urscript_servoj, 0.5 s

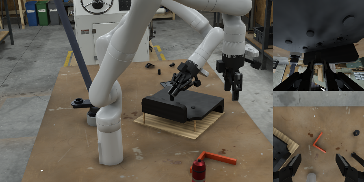R joints -44 30 -55 85 25 78 167, 499 -401 282, 0 0 -100, 0 -100 0, 85. L joints 30 50 -1 76 -37 85 -41, 353 -61 159, -66 -32 -68, 43 -90 1, 22. Camera 100 -1606 814, 5 92 -38, 100 -7 -4
servoj([-0.7641, 0.5177, -0.9661, 1.4907, 0.4297, 1.3576, 2.9101]) # right
rq_move(0) # right
servoj([0.5176, 0.8795, -0.0201, 1.3293, -0.6491, 1.4913, -0.7230]) # left
rq_move(189) # left

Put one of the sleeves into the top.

servoj([-0.7657, 0.5175, -0.9667, 1.4917, 0.4289, 1.3561, 2.9109]) # right
servoj([0.5260, 0.9343, -0.0319, 1.3407, -0.6710, 1.4470, -0.7067]) # left
rq_move(255) # left
